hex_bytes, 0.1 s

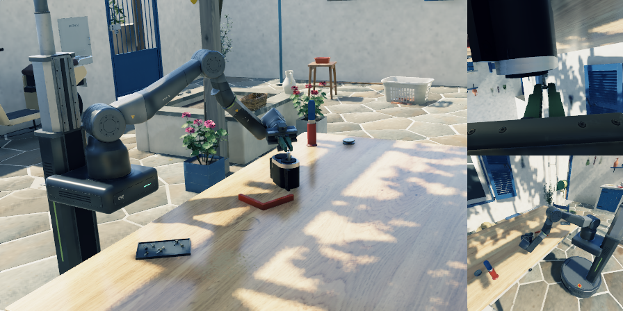R 168 556 1893, 15 25 -96, 99 -2 16, 8. Base. Camera 1441, -1 29 96, 100 5 0

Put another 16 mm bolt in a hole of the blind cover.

8167FA803800800800FF5800800800
